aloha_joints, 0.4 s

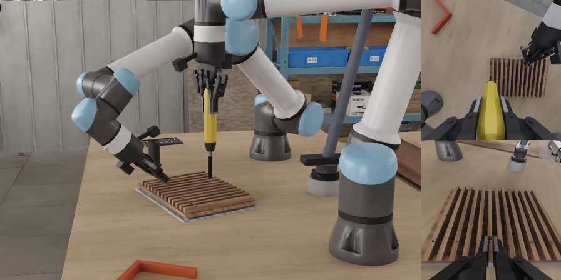R joints 30 47 63 65 81 4, 478 16 75, -68 -21 -70, -36 93 6, 6. L joints 22 -16 111 96 90 43, 362 155 298, 1 -1 -100, 36 -93 1, 29. Camera 569 1569 539, -14 -96 -23, -99 15 0
[0.383, -0.274, 1.935, 1.672, 1.574, 0.754, 0.34, 0.520, 0.825, 1.106, 1.137, 1.417, 0.064, 0.07]

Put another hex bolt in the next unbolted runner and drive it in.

[0.383, -0.274, 1.932, 1.669, 1.574, 0.754, 0.23, 0.512, 0.827, 1.109, 1.140, 1.397, 0.031, 0.08]
